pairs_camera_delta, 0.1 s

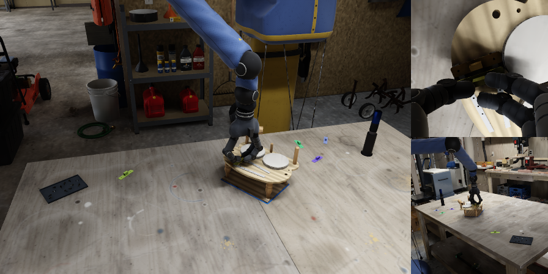R 135 84 1230, 0 87 50, 91 -22 36, 7, tips 0 -17 159, 15 16 161, -15 7 159. Base. Camera 793, 0 -87 -50

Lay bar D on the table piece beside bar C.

position x=+0 y=+4 z=+2 grip=-7 thumb thumb_x=+0 thumb_y=+2 thumb_z=-2 index index_x=+0 index_y=-5 index_z=-2 middle middle_x=+0 middle_y=+1 middle_z=-1
